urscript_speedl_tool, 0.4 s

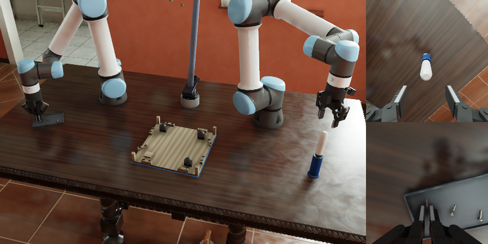R -717 1047 1591, 0 100 0, 100 0 3, 6. L 550 791 1195, -2 100 -1, 45 0 -89, 63. Camera 1075, 0 56 83, 100 -1 0

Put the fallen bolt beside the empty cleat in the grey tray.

speedl(in_tool([0.000, 0.000, 0.000, 0.00, 0.00, 0.00]), a=5) # right
rq_move(192) # right
speedl(in_tool([0.000, 0.000, 0.000, 0.00, 0.00, 0.00]), a=5) # left
rq_move(68) # left
